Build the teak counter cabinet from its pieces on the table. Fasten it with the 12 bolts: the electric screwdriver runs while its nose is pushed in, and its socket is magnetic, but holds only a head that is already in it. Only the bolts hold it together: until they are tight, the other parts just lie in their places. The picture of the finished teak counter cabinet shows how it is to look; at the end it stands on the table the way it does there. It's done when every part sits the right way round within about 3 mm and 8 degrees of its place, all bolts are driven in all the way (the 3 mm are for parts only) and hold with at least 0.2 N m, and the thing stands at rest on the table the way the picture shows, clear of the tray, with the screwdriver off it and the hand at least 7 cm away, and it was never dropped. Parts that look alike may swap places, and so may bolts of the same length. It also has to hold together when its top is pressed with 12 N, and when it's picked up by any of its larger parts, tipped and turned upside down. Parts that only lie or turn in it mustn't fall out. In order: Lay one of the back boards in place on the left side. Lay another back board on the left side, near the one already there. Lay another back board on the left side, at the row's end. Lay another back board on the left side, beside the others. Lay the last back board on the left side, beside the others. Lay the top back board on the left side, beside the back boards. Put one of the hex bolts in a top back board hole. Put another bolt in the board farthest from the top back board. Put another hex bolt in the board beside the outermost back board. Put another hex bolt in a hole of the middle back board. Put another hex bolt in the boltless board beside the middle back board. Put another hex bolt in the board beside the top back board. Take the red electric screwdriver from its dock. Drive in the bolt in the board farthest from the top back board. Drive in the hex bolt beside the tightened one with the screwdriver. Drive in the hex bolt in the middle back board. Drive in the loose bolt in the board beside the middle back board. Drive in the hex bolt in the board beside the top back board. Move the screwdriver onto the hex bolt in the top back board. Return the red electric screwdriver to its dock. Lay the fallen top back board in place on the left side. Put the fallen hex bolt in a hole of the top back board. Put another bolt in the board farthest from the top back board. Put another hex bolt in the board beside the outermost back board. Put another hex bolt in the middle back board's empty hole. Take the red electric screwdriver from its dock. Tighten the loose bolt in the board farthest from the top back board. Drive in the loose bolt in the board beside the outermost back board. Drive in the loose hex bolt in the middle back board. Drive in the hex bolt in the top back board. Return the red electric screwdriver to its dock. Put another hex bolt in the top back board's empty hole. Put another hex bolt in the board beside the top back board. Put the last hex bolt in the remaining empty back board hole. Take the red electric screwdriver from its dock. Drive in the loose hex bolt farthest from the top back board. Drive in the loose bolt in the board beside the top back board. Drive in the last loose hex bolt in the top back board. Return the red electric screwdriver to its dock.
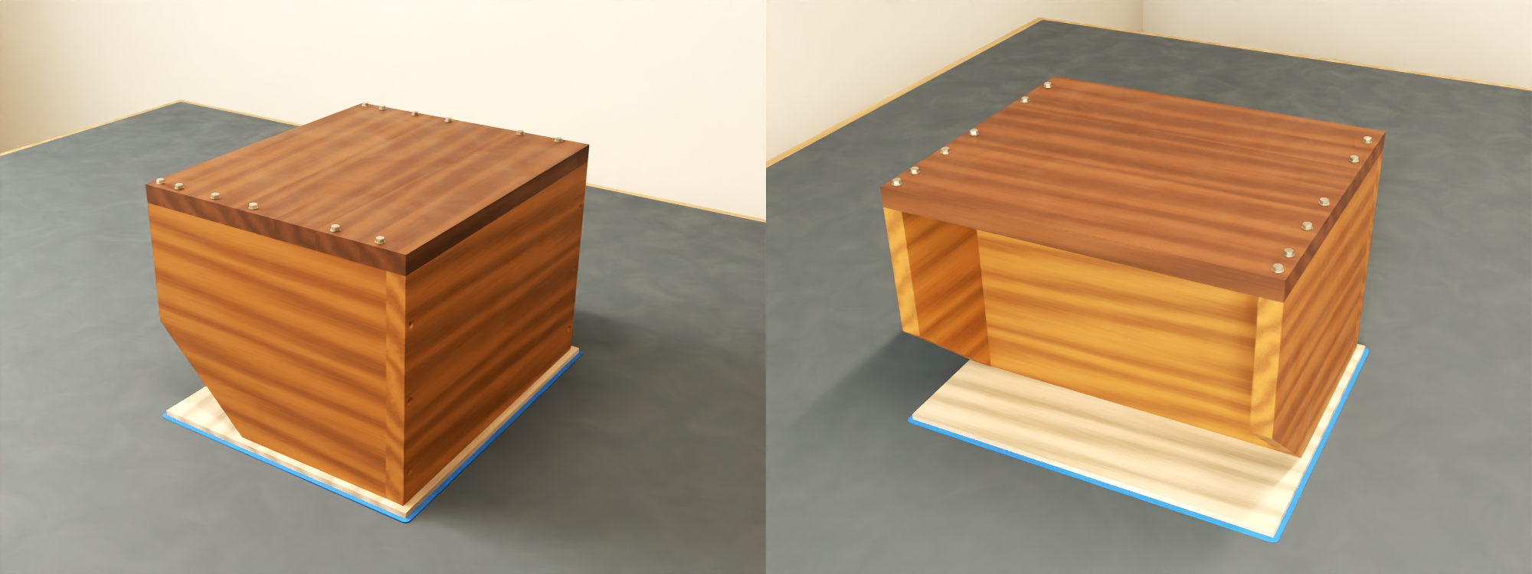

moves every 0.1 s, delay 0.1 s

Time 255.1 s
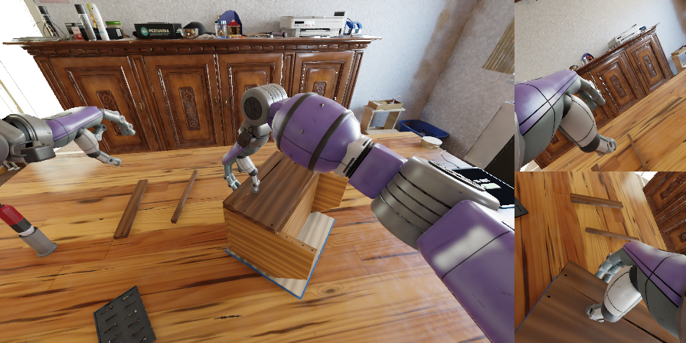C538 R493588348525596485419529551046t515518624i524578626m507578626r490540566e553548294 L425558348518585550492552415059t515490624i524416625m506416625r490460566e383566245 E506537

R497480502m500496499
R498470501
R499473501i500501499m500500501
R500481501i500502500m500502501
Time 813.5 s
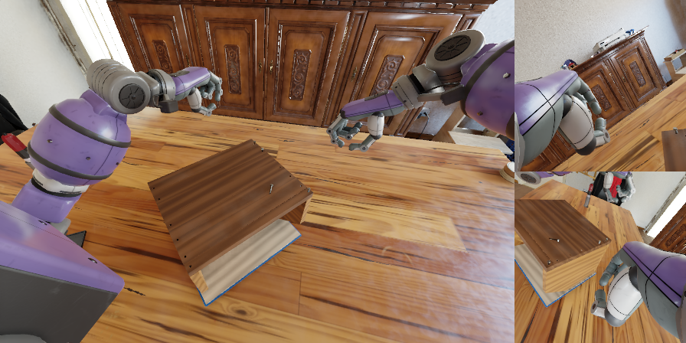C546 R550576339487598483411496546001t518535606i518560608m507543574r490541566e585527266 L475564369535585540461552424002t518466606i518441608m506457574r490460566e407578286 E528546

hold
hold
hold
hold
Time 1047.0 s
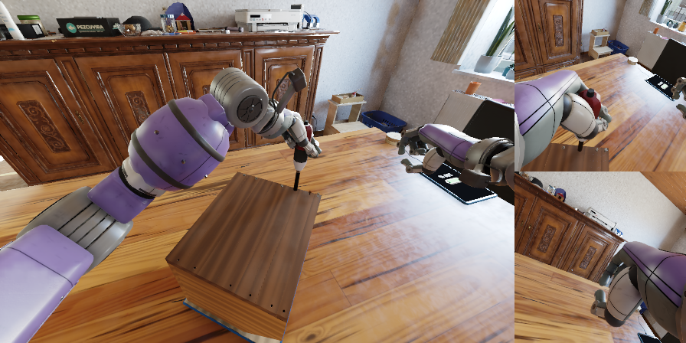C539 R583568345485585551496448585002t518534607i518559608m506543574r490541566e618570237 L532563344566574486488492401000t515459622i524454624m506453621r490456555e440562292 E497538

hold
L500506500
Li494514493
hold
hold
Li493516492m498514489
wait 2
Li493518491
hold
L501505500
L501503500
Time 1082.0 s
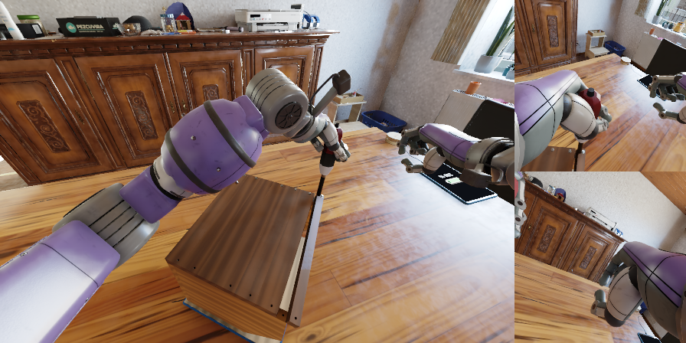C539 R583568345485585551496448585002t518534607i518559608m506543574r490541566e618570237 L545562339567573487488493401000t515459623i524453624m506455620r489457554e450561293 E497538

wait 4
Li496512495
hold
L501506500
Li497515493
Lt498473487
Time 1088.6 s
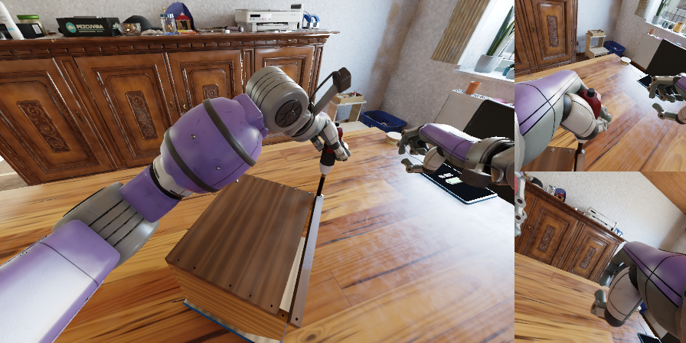C539 R583568345485585551496448585002t518534607i518559608m506543574r490541566e618570237 L545561339567573486488493401000t515460623i524453625m506455620r489457554e450561294 E497538

L500496500
Li495511495
hold
Li496512494
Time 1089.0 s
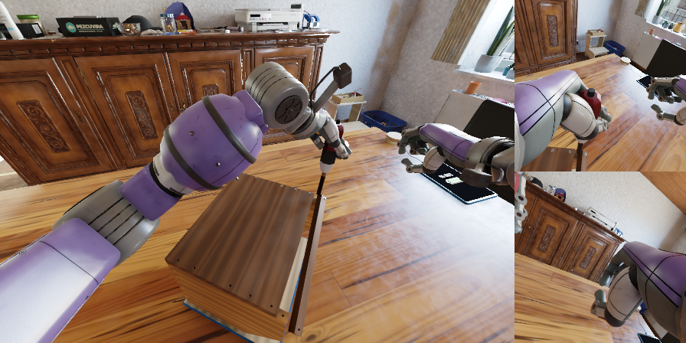C539 R583568345485585551496448585002t518534607i518559608m506543574r490541566e618570237 L545560339567573486488492401000t515460623i523452625m506455620r489457554e450560294 E497538

Li498516493
Li498514493
Li496512494
Li496514494
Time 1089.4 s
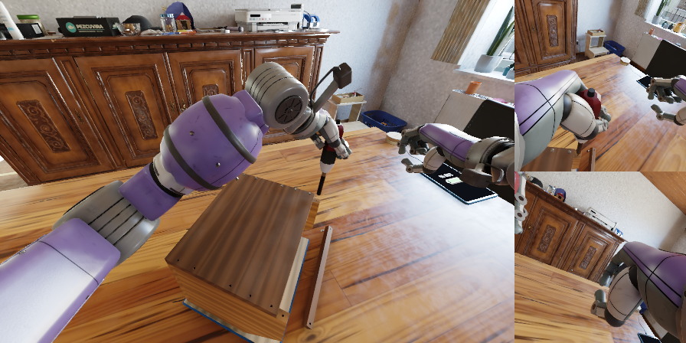C539 R583568345485585551496448585002t518534607i518559608m506543574r490541566e618570237 L545560339567573486488492401000t515460623i524452625m506455620r489457554e450560294 E497538

hold
hold
Li499516493
hold
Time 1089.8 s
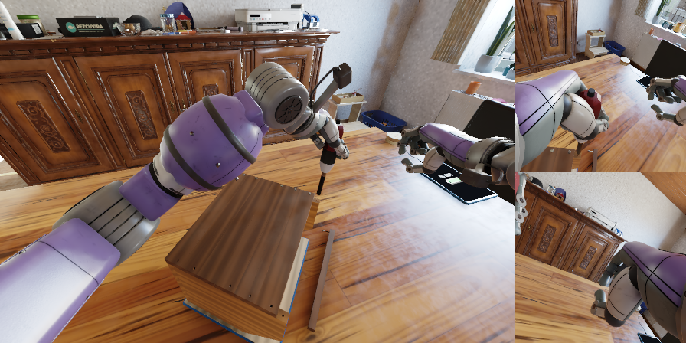C539 R583568345485585551496448585002t518534607i518559608m506543574r490541566e618570237 L545560339567573486488492401000t515460623i521451625m506455620r489457554e450560294 E497538

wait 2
Li498515493
hold
Lm498514487
Li496513494
hold
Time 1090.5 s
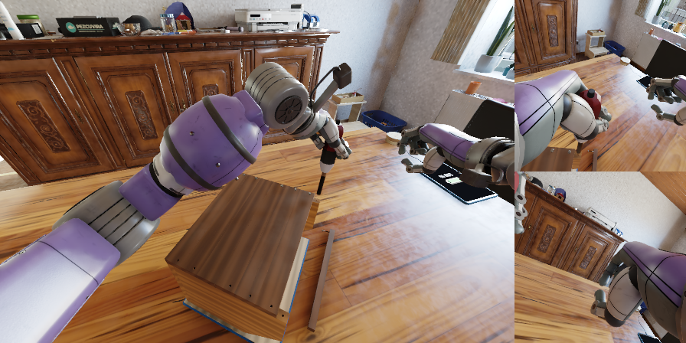C539 R583568345485585551496448585002t518534607i518559608m506543574r490541566e618570237 L545560339567573486488492401000t515460623i524451625m506455620r489457554e450560294 E497538

Li496514494
Lt497472487i500516493
hold
Lt498472487i495509496
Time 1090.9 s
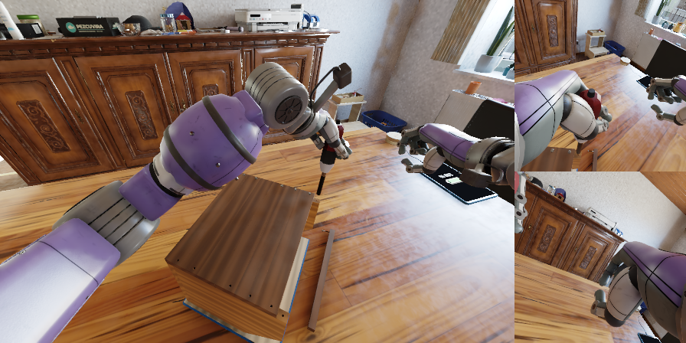C539 R583568345485585551496448585002t518534607i518559608m506543574r490541566e618570237 L545560339567573486488492401000t515460623i524453625m506455620r489457554e450560294 E497538

Li497510495
Lt497472487i498512495
Lt497473487
Li496510496
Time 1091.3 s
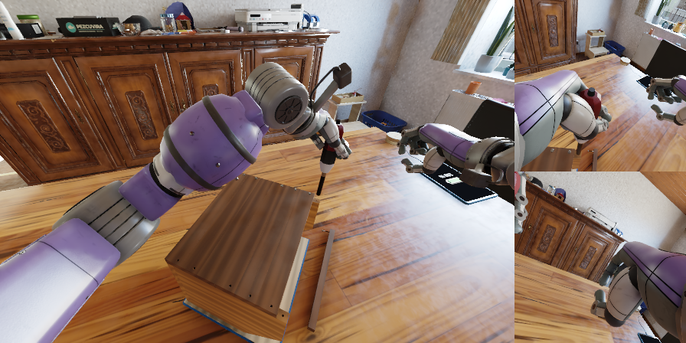C539 R583568345485585551496448585002t518534607i518559608m506543574r490541566e618570237 L545560339567573486488492401000t515459623i526453625m506455620r489457554e450560294 E497538

Li494509496
Li494510495
Li495513494
hold
Lt498473487
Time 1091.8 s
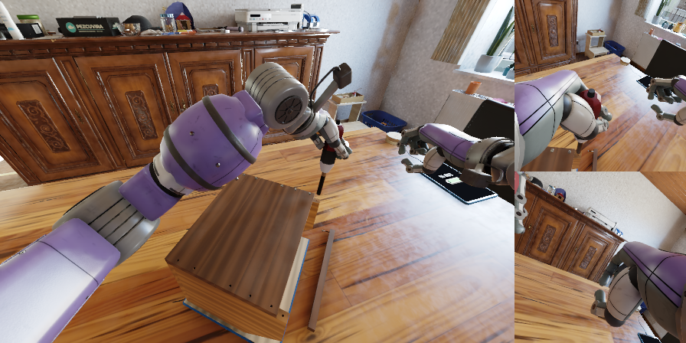C539 R583568345485585551496448585002t518534607i518559608m506543574r490541566e618570237 L545560339567573486488492401000t515460623i526452625m506455620r489457554e450560294 E497538

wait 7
Lm498514488
Li493513494
hold
hold
Li497516493
hold
hold
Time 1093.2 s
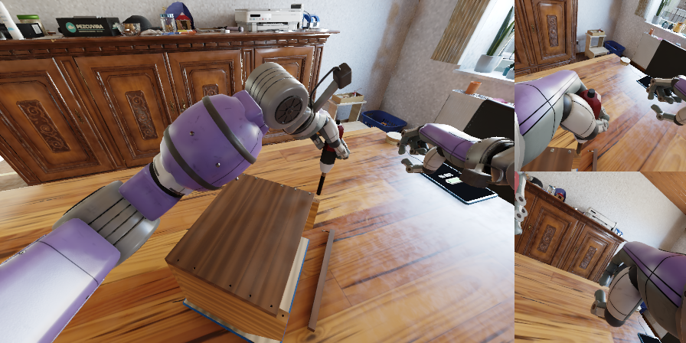C539 R583568345485585551496448585002t518534607i518559608m506543574r490541566e618570237 L545560339567573486488492401000t515460623i522451625m506455620r489457554e450560294 E497538

Li497514494
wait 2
L499498499501500499500i496513494
L498497499502500499500
L498496499503500499500
L498497499503500499500
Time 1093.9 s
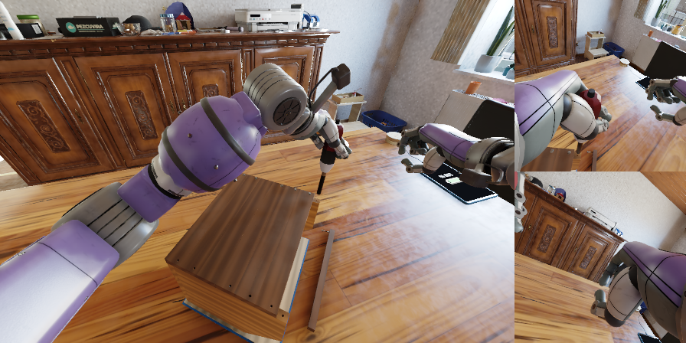C539 R583568345485585551496448585002t518534607i518559608m506543574r490541566e618570237 L545559339568572487488494401000t515460623i525452625m506455620r489457554e449561293 E497538

L499498499
hold
hold
hold
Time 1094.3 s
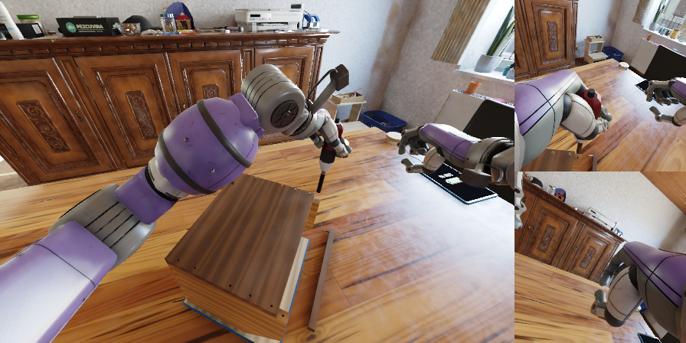C539 R583568345485585551496448585002t518534607i518559608m506543574r490541566e618570236 L545559339568572489488496401000t515460623i525452625m506455620r489457554e448561293 E497538

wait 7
Li494514494
hold
hold
Li495512494
hold
hold
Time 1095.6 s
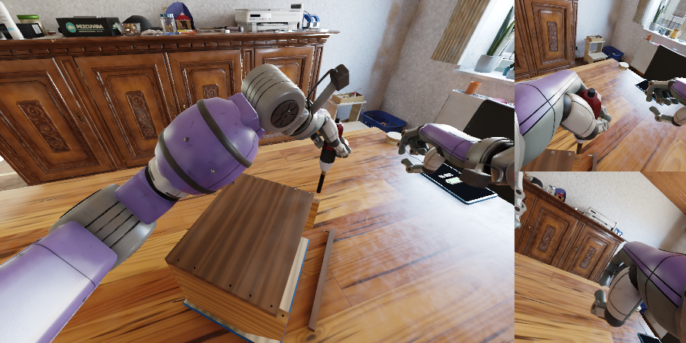C539 R583568345485585551496448585002t518534607i518559608m506543574r490541566e618570237 L545559339568572489488496401000t515460623i522452625m506455620r489457554e448561293 E497538

Li499514494
hold
Li499515493
hold
